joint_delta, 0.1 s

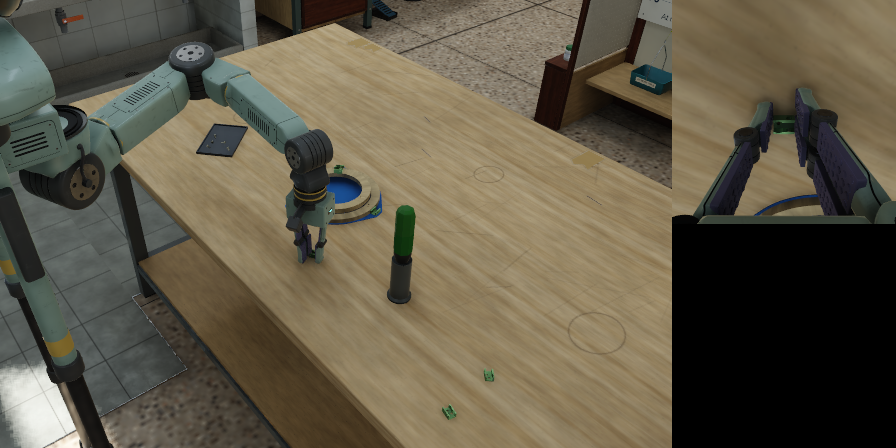R joints -23 100 92 114 82 84 62, 600 -252 22, 0 0 -100, -47 88 0, 19. Torso joints 580. Base. Camera -6 -1103 927, 48 62 -62, 79 -62 0

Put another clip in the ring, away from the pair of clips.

R498502497500497502502493
